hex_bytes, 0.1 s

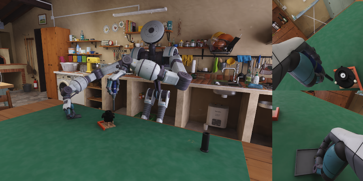R -541 530 1301, 35 94 0, -3 1 -100, 0, tips 25 47 131, 28 70 133, 8 54 89. L -160 257 1131, -2 100 -3, 60 4 80, 27, tips 22 -34 153, 33 -80 154, 9 -81 154. Base. Camera 531, 1 21 98, 100 -2 0

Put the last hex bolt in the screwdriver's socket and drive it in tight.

800800800800800800FFF7FE80E804800800800800800800800800800800800800E6C800800800800800800800800800800800800
